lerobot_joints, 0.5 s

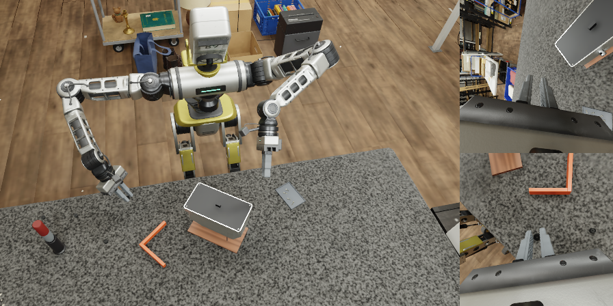R joints 65 97 -83 113 -72 50 -48, 366 -380 114, 30 40 -87, 80 -60 0, 15. L joints 141 35 -126 114 -102 47 -10, 526 106 367, 75 -18 -64, -65 2 -76, 16. Torso joints 381. Base. Camera 1125 -171 1316, -59 15 -79, 21 98 3
{"right_j1.pos": 64.9, "right_j2.pos": 97.3, "right_j3.pos": -83.1, "right_j4.pos": 112.8, "right_j5.pos": -71.6, "right_j6.pos": 50.0, "right_j7.pos": -48.4, "right_grip.pos": 14, "left_j1.pos": 141.4, "left_j2.pos": 35.0, "left_j3.pos": -126.2, "left_j4.pos": 113.8, "left_j5.pos": -102.2, "left_j6.pos": 47.2, "left_j7.pos": -10.0, "left_grip.pos": 15, "t1.pos": 381.0, "forward.pos": 0.0, "left.pos": 0.0, "turn_left.pos": 0.0}

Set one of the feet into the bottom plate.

{"right_j1.pos": 69.2, "right_j2.pos": 86.6, "right_j3.pos": -73.4, "right_j4.pos": 122.9, "right_j5.pos": -80.5, "right_j6.pos": 59.7, "right_j7.pos": -26.3, "right_grip.pos": 9, "left_j1.pos": 141.4, "left_j2.pos": 35.1, "left_j3.pos": -126.2, "left_j4.pos": 113.8, "left_j5.pos": -102.2, "left_j6.pos": 47.1, "left_j7.pos": -10.0, "left_grip.pos": 15, "t1.pos": 381.0, "forward.pos": 0.0, "left.pos": 0.0, "turn_left.pos": 0.0}
